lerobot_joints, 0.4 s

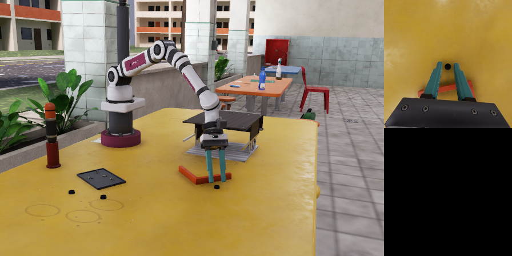R joints 25 62 70 -46 33 -123, 520 -317 790, 25 -43 -87, -87 -50 0, 27. Camera 773 -1317 1193, -31 92 -23, 94 33 3
{"j1.pos": 24.7, "j2.pos": 61.7, "j3.pos": 70.1, "j4.pos": -46.0, "j5.pos": 33.1, "j6.pos": -122.9, "grip.pos": 34}

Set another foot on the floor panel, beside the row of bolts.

{"j1.pos": 24.7, "j2.pos": 63.6, "j3.pos": 69.2, "j4.pos": -46.9, "j5.pos": 32.2, "j6.pos": -121.4, "grip.pos": 34}
